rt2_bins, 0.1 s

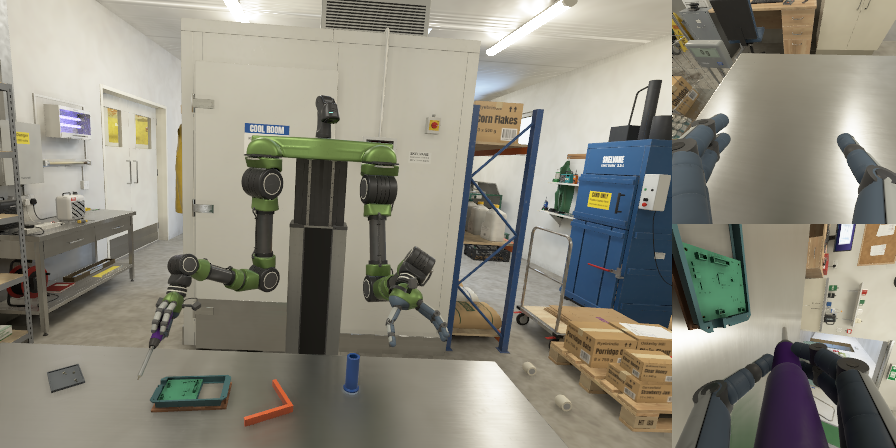R 488 -437 922, 93 4 -38, 37 14 92, 18, tips 0 -18 144, 12 16 146, -12 19 146. L 633 264 1013, 78 16 -60, 9 -99 -14, 118, tips 0 68 145, 12 -67 146, -12 -67 147. Base. Camera 1473 0 1433, -98 5 -17, 4 100 6

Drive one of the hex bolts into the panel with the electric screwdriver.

0 130 137 128 113 133 144 248 128 128 128 128 128 128 128 128 128 128 128 128 128 128 128 17 128 128 128 128 128 128 128 128 128 128 128 128
